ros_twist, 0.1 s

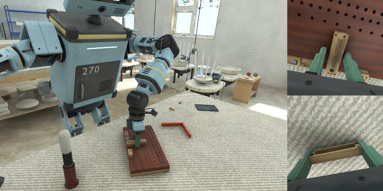R 401 -592 777, 0 0 -100, 98 19 0, 91. L 424 -24 808, 0 0 -100, 84 -55 0, 37. Base. Camera 909 -492 1303, -64 67 -37, 71 70 4

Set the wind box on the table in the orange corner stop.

right_twist: {linear: {x: -0.026, y: 0.042, z: 0.099}, angular: {x: 0.11, y: -0.02, z: -0.16}}
right_gripper: {position: 0.081}
left_twist: {linear: {x: 0.002, y: 0.001, z: 0.010}, angular: {x: 0.00, y: 0.00, z: 0.00}}
left_gripper: {position: 0.037}
cmd_vel: {linear: {x: 0.000, y: 0.000}, angular: {z: 0.00}}
